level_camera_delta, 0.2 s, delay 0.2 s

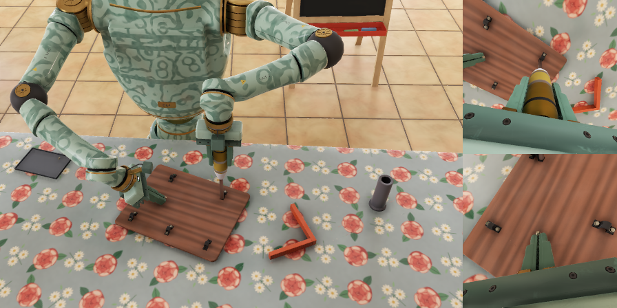R -212 987 805, 59 79 16, 26 0 -97, 2. L -38 844 817, 0 100 -1, 100 0 -8, 37. Base. Camera 1012, -1 71 71, 100 1 0

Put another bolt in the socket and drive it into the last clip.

R500503501500500501499 L501488500500500500490 B500500500
